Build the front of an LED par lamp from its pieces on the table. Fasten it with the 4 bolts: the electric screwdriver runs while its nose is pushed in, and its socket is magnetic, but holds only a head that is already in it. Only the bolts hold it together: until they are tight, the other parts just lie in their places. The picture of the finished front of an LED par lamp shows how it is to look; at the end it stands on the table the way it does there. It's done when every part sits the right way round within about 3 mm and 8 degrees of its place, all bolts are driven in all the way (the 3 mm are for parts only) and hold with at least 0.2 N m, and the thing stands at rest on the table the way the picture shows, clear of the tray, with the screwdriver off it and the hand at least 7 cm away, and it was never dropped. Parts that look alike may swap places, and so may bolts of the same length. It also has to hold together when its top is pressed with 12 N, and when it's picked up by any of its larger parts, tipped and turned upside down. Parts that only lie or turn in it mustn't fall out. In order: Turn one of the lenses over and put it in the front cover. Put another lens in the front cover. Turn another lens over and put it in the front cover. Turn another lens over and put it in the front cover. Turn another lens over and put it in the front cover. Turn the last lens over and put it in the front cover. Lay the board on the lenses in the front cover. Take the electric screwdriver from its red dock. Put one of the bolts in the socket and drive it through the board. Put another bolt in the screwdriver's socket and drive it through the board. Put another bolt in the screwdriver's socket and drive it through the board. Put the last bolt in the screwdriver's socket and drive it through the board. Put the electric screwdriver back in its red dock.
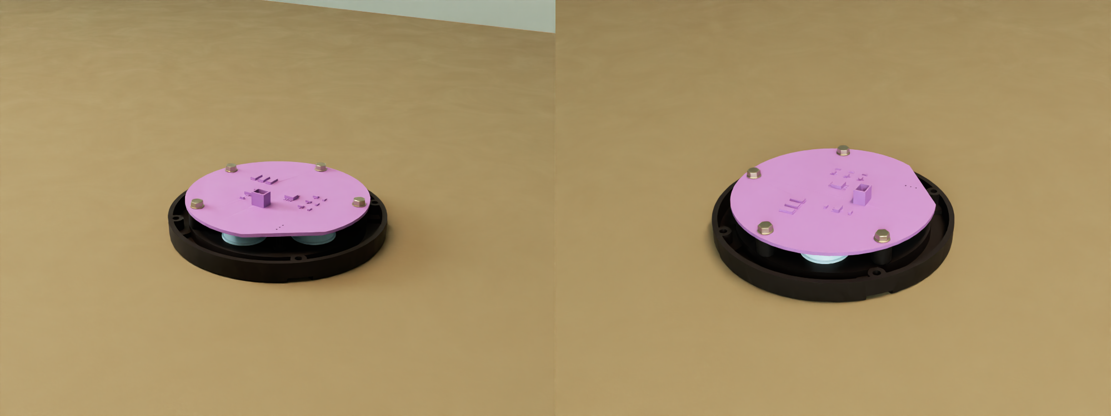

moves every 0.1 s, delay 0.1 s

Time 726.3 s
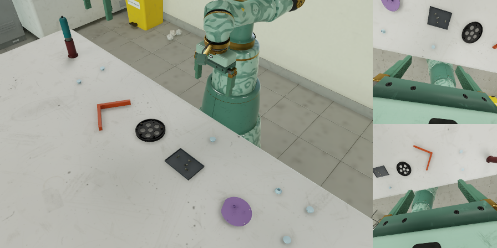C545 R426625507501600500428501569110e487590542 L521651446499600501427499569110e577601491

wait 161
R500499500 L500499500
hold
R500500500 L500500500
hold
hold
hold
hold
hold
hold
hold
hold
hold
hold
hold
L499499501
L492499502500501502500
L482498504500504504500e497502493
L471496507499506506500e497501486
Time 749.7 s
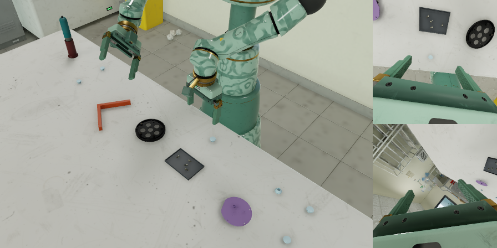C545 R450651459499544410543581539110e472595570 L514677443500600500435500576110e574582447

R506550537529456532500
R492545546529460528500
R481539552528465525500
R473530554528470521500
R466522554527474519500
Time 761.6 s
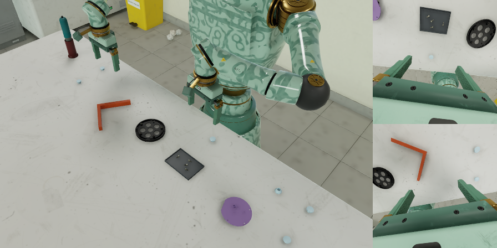C545 R424677511500600499428501569110e421630583 L514676443500600500435500576110e578628411

hold
hold
hold
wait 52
L500500500500500500496
R502500499500501499500 L501502500
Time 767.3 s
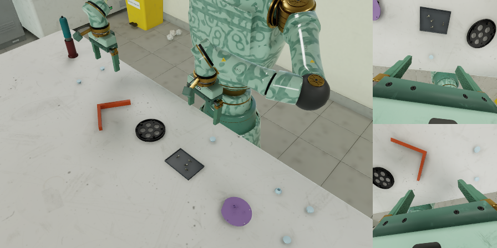C545 R424677510500600499428501569110e421630583 L514677443500600500435500576110e578628411

R504502498500503497493 L503505501500500500487
R507505495500508493500 L505511503
R511508493499512489492 L507519505501500500481
R515510490499517485500 L509527506
R518512487500521482492 L512534507500500500481
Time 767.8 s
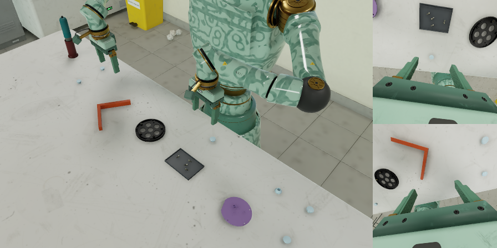C545 R428680508513599498439510578095e421632581 L517683444501600501435499576075e581633412

R520513486501523480500 L514538509
R520513486502523479492 L514538509500500501489
R520513485504523478500 L512534508e513525507
R520513485506522478492 L510528506500500500496
R519512485507520478500 L507521505
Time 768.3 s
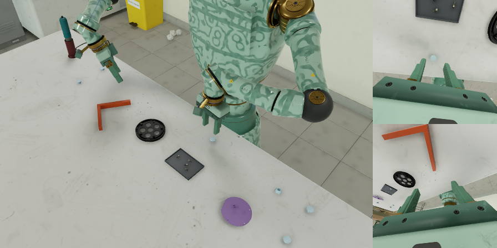C545 R439689500550586489487519597071e422639577 L524704449500600501435499576040e587646415

R518511486508519478493 L505513503
R518511488509517479500 L504507502
R515509489508515482500
R511506492506511487500 L500500500
R507504495504506492500
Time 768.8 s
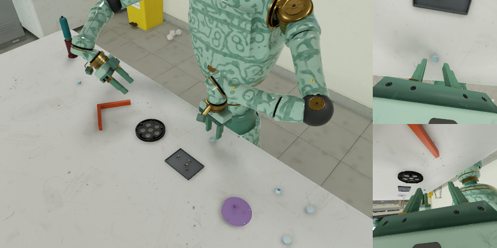C545 R447694493572568483519505598064e424645572 L525708449500600501435499576040e589648416

R504502497502503495500
hold
hold
hold
hold
hold
